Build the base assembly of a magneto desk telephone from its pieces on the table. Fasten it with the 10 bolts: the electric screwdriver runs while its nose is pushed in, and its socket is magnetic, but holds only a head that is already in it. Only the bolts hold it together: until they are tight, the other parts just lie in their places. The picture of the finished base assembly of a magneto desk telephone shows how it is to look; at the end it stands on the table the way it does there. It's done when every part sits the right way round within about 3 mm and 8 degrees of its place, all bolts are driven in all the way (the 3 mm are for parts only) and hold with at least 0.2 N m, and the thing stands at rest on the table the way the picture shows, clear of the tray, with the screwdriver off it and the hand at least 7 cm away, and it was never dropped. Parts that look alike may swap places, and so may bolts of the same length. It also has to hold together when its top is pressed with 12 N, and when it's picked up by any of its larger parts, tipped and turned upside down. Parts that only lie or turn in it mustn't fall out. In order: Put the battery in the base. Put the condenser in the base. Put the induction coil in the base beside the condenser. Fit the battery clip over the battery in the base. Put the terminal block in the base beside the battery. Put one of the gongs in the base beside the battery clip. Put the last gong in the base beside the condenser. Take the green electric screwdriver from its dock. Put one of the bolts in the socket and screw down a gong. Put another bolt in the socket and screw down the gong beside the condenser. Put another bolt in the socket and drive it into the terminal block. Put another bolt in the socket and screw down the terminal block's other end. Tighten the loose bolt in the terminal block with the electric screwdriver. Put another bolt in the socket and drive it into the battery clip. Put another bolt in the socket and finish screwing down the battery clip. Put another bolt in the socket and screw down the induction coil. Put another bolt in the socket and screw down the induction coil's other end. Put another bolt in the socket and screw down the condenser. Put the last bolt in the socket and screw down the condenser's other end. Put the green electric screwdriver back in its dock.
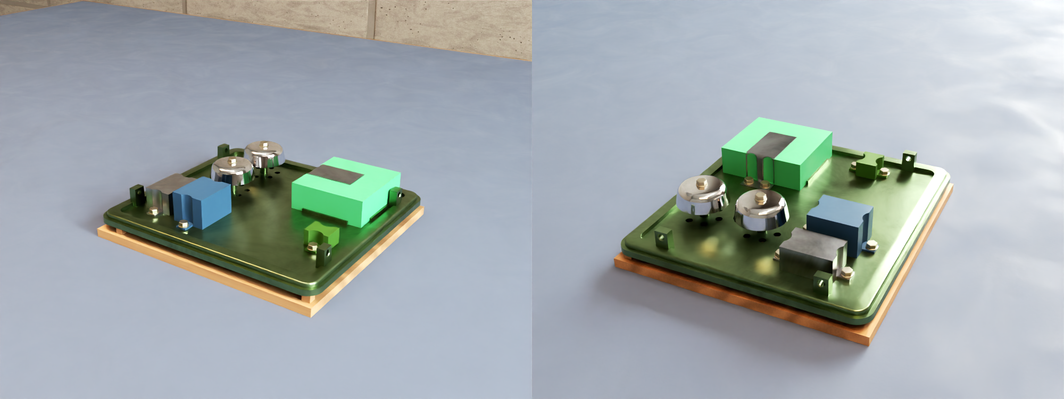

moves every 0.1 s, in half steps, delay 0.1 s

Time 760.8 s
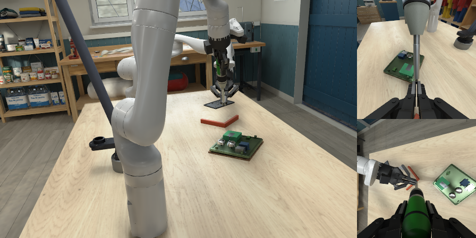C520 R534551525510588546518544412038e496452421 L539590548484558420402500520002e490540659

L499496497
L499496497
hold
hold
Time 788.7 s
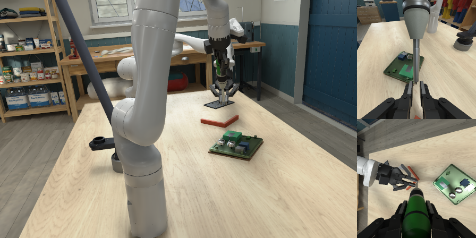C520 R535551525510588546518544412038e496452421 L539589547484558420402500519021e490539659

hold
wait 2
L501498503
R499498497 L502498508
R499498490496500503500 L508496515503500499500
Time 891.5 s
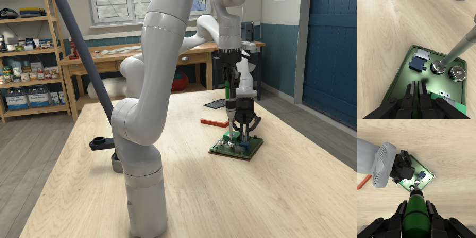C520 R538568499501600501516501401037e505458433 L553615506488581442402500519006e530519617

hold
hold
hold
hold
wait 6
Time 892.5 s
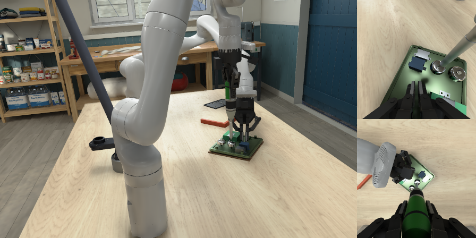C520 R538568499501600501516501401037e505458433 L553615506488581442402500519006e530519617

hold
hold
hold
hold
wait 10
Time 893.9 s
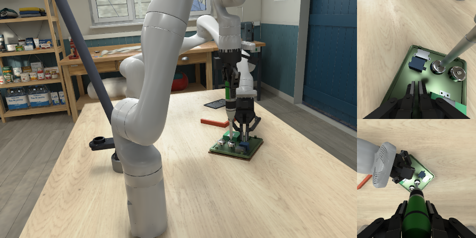C520 R538568499501600501516501401037e505458433 L553615506488581442402500519006e530519617

hold
hold
hold
hold
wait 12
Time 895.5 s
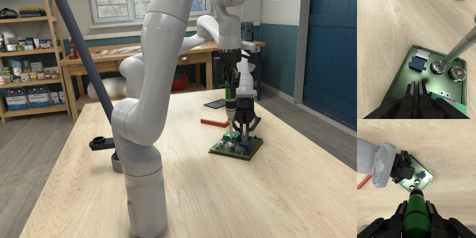C520 R538568499501600501516501401037e505458433 L553615506488581442402500519006e530519617

hold
hold
hold
hold
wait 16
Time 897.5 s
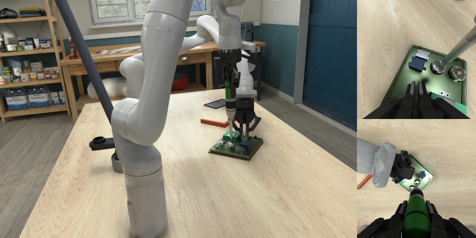C520 R538568499501600501516501401037e505458433 L553615506488581442402500519006e530519617

hold
hold
hold
hold
hold
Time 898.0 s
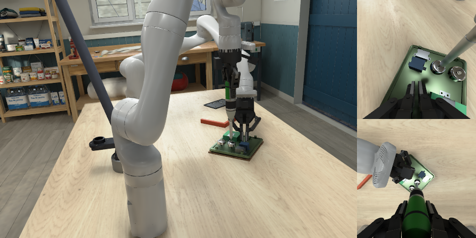C520 R538568499501600501516501401037e505458433 L553615506488581442402500519006e530519617

hold
hold
hold
hold
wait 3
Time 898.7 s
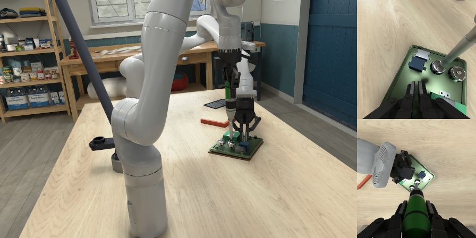C520 R538568499501600501516501401037e505458433 L553615506488581442402500519006e530519617

hold
hold
hold
hold
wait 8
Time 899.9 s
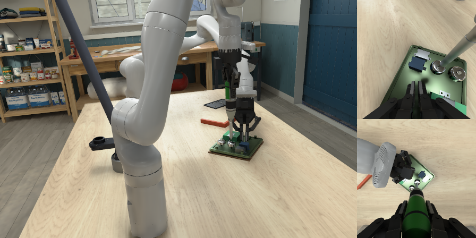C520 R538568499501600501516501401037e505458433 L553615506488581442402500519006e530519617

hold
hold
hold
hold
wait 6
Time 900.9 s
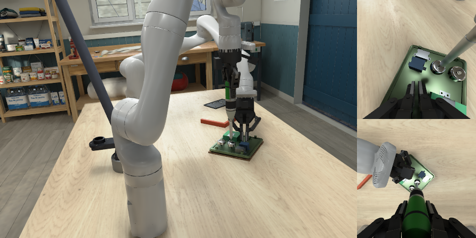C520 R538568499501600501516501401037e505458433 L553615506488581442402500519006e530519617

hold
hold
hold
hold
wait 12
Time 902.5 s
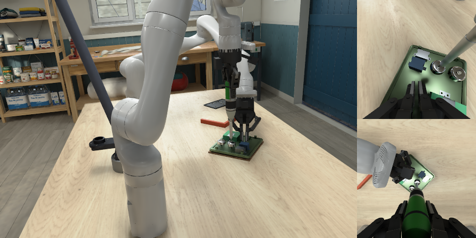C520 R538568499501600501516501401037e505458433 L553615506488581442402500519006e530519617

hold
hold
hold
hold
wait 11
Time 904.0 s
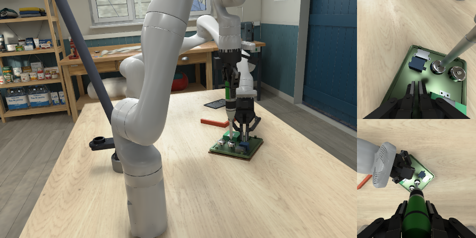C520 R538568499501600501516501401037e505458433 L553615506488581442402500519006e530519617

hold
hold
hold
hold
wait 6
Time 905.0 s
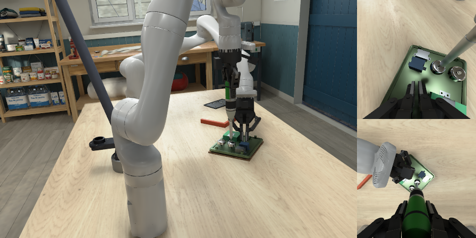C520 R538568499501600501516501401037e505458433 L553615506488581442402500519006e530519617

hold
hold
hold
hold
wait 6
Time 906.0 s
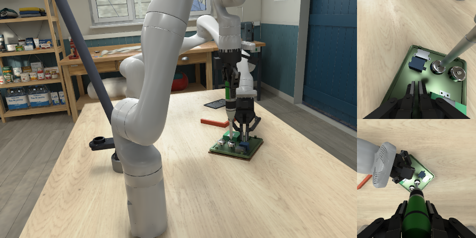C520 R538568499501600501516501401037e505458433 L553615506488581442402500519006e530519617

hold
hold
hold
hold
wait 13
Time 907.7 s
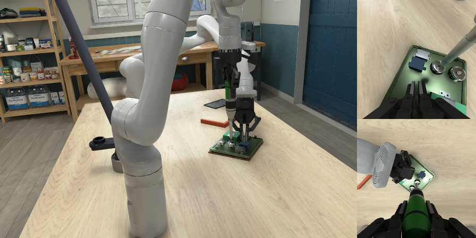C520 R538568499501600501516501401037e505458433 L553615506488581442402500519006e530519617

hold
hold
hold
hold
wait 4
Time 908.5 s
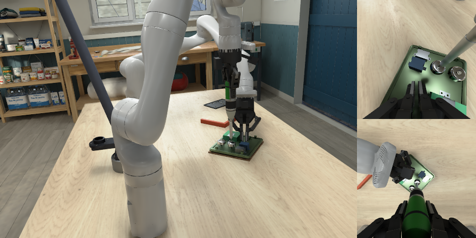C520 R538568499501600501516501401037e505458433 L553615506488581442402500519006e530519617

hold
hold
hold
hold
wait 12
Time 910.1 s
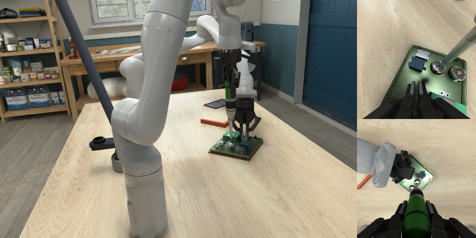C520 R538568499501600501516501401037e505458433 L553615506488581442402500519006e530519617

hold
hold
hold
hold
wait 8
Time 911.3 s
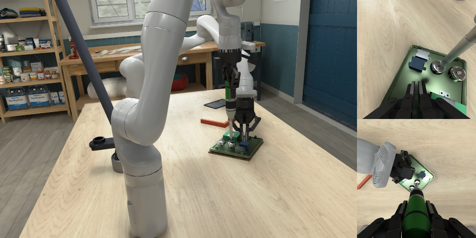C520 R538568499501600501516501401037e505458433 L553615506488581442402500519006e530519617

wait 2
R501500498
R501502498
R501504498
R501504498
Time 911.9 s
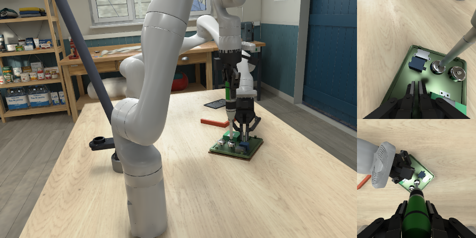C520 R539569498501600501516501401037e505458433 L553615506488581442402500519006e530519617

R501504498
R501504498
R501504498
R500502500
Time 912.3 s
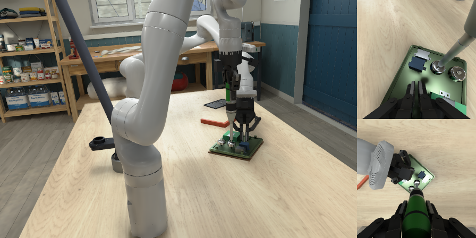C520 R539571498501600501516501401037e506458433 L553615506488581442402500519006e530519617

R499500502
R499500502
hold
hold
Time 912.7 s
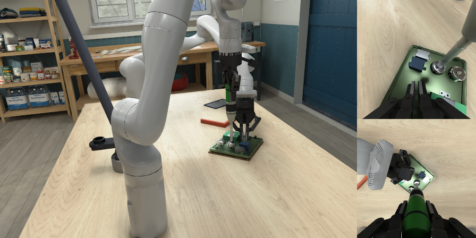C520 R539571498501600501516501401037e506458434 L553615506488581442402500519006e530519617

hold
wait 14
R500500500
R497502501
R496502500
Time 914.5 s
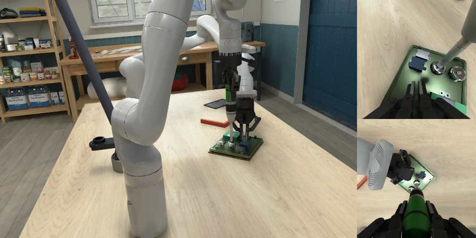C520 R539571498501600501516501401037e506458434 L553615506488581442402500519006e530519617

hold
R497500501
R498500504
R503500504
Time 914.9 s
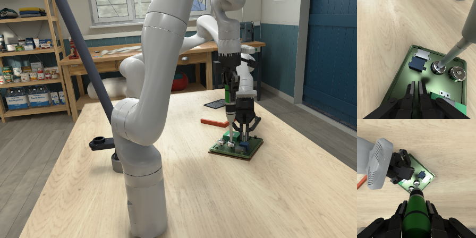C520 R538571498501600501516500401037e506458434 L553615506488581442402500519006e530519617

R504500502
R505500498
R502500496
R500500496
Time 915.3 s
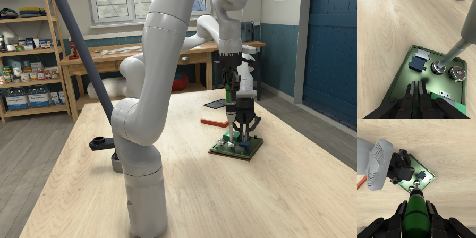C520 R539571498500600501516501401037e506458434 L553615506488581442402500519006e530519617

hold
R499500497
R498500499
R497500501
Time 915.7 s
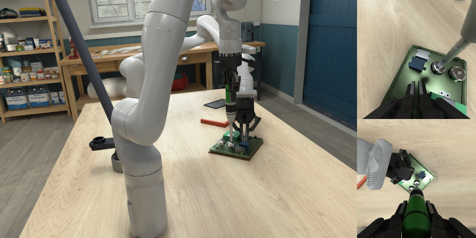C520 R538571498501600502516501401037e506458433 L553615506488581442402500519006e530519617

R498500504
R501500503
hold
R501500498
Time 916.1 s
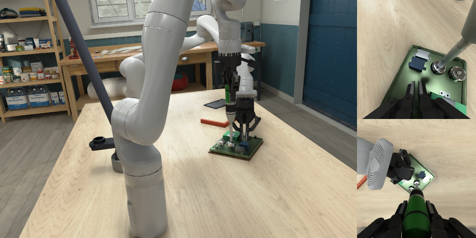C520 R538571498501600501516500401037e506458434 L553615506488581442402500519006e530519617

hold
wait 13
R500502500
R500506500
R500510500
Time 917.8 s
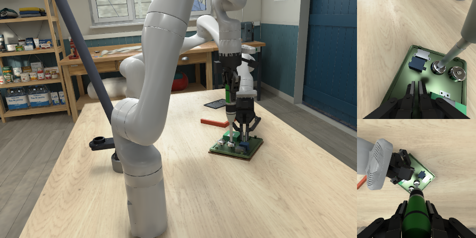C520 R539571498501600501516501401037e506458433 L553615506488581442402500519006e530519617

hold
R500508500
hold
hold
